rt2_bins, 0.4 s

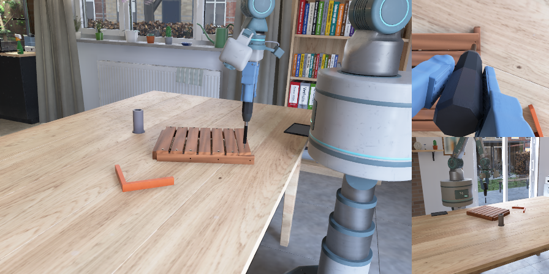R 336 193 207, 3 0 -100, -10 100 0, 29. Base. Camera 65 1122 405, 37 -87 -32, -92 -40 3

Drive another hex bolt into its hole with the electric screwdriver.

0 127 128 127 128 128 128 255 128 128 128
